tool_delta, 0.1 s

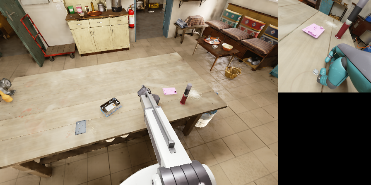R 126 874 705, -7 97 24, 99 4 12, 6, tips 18 30 104, 18 66 105, 6 36 86, -9 31 78, -18 32 69. Base. Camera 905, 0 73 68, 100 0 0

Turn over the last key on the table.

R500489512500512512501t500499500i500501500m500500500r500500500l500500501 B500500500
